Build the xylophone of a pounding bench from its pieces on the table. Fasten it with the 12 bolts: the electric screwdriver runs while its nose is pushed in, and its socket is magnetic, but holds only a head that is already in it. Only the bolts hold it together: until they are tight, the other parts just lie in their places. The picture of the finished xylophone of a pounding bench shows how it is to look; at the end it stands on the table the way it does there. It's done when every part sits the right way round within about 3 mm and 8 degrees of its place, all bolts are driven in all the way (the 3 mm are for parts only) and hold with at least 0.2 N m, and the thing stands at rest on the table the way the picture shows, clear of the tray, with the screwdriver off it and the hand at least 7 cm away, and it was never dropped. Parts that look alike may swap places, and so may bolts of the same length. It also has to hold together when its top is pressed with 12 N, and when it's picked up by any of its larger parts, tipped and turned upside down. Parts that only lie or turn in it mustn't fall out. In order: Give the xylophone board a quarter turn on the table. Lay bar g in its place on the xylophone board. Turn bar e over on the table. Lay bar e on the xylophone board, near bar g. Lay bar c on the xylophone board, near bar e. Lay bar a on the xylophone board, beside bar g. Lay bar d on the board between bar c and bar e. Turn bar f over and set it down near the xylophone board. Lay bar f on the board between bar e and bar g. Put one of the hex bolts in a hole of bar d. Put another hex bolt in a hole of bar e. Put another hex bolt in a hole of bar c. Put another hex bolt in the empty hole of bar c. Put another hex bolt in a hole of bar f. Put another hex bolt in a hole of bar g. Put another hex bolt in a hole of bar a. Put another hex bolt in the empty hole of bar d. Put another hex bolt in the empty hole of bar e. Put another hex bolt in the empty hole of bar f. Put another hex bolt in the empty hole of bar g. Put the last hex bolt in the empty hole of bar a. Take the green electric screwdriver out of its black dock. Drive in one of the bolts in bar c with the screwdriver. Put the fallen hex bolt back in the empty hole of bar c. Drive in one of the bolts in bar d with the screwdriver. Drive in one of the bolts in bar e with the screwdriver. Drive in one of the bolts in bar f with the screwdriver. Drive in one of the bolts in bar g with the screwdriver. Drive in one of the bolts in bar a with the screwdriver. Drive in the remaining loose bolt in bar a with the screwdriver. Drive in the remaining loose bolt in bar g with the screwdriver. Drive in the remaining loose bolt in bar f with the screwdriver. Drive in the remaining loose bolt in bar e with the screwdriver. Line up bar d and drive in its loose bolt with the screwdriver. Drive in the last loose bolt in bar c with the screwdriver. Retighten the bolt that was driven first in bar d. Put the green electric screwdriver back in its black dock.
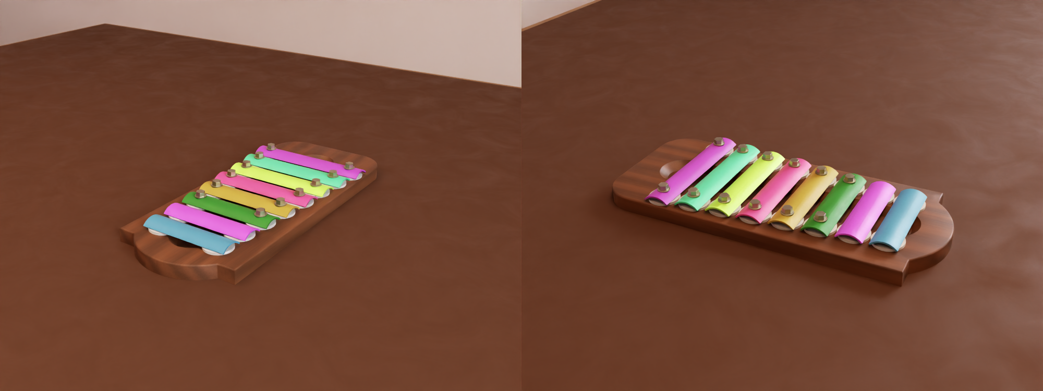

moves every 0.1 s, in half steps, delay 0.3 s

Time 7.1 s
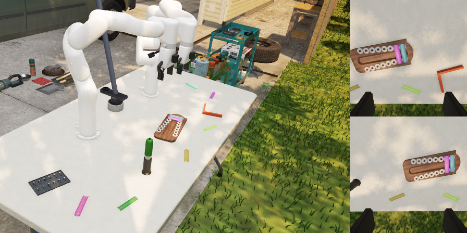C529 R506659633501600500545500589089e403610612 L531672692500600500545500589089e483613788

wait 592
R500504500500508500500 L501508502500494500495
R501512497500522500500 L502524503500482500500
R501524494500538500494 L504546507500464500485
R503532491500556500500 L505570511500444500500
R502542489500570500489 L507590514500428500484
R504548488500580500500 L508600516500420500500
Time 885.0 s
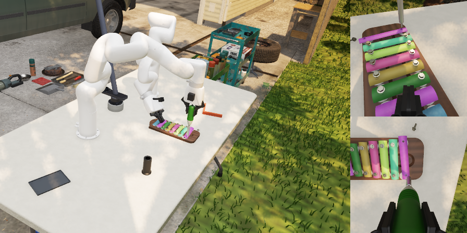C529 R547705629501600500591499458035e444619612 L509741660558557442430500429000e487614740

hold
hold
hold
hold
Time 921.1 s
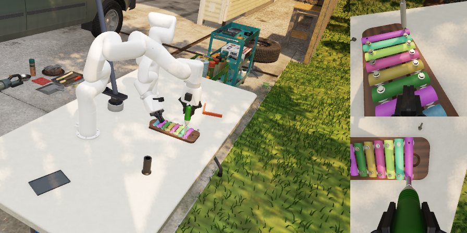C529 R543706630500600501591500458035e442617612 L509741660558557442430500429000e487614740

hold
hold
hold
hold
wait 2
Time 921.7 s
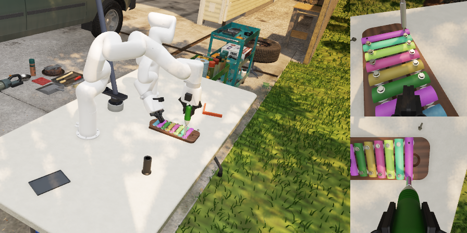C529 R543706630500600501591500458035e442617612 L509741660558557442430500429000e487614740

hold
hold
hold
hold
hold
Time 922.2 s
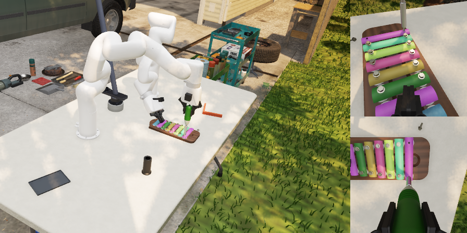C529 R543706630500600501591500458035e442617612 L509741660558557442430500429000e487614740

hold
hold
hold
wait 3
R501498502
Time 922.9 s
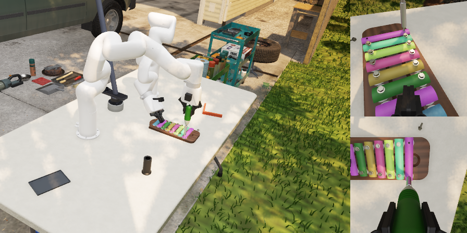C529 R543706630500600501591500458035e442617612 L509741660558557442430500429000e487614740

R501500502
hold
R500502500 L502512503
R500502500
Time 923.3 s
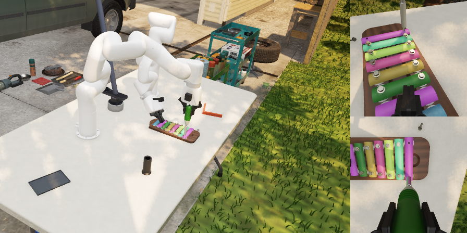C529 R544706630500600501591500458035e442617612 L509741660558557442430500429000e487614740

R500504500
R500502500 L501510504
R500502500
R500502500
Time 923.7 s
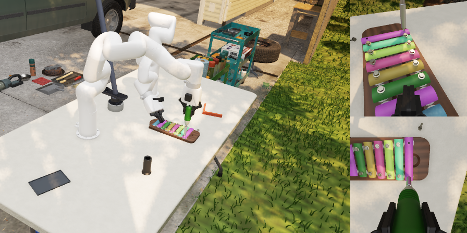C529 R544706630500600501591500458035e442617612 L509741660558557442430500429000e487614740

hold
R500500500
R500500500
hold
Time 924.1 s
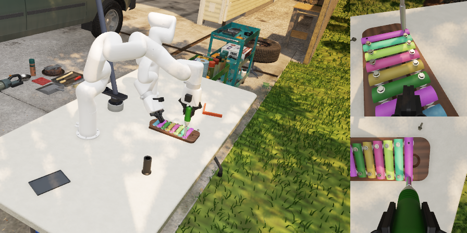C529 R544707630500600501591500458035e442617612 L509741660558557442430500429000e487614740

R500502500
hold
R500498500 L498496501500500500500
hold
hold
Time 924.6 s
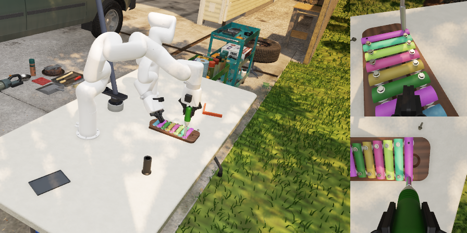C529 R544707630500600501591500458035e442618612 L509741660558557442430500429000e488614740

hold
hold
hold
L502504499
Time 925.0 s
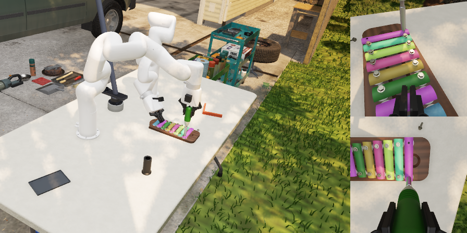C529 R544707630500600501591500458035e442617612 L509740660558557442430500429003e487614741

hold
hold
hold
hold
